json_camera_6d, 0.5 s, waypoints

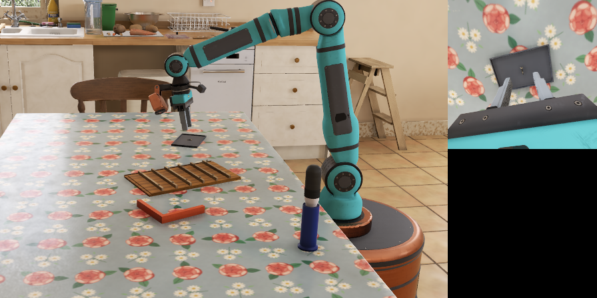R -136 -87 2187, 14 96 25, -20 28 -94, 45. Base. Camera 1395, 3 -95 -30
{"arm": {"position": [-0.136, -0.087, 2.187], "rotation": [0.971, -0.081, -0.227, -0.197, 0.278, -0.940], "gripper": 0.045}, "base": [0.000, 0.000, 0.000]}

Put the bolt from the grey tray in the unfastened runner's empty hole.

{"arm": {"position": [-0.136, -0.085, 2.187], "rotation": [0.977, -0.020, -0.210, -0.196, 0.280, -0.940], "gripper": 0.042}, "base": [0.000, 0.000, 0.000]}
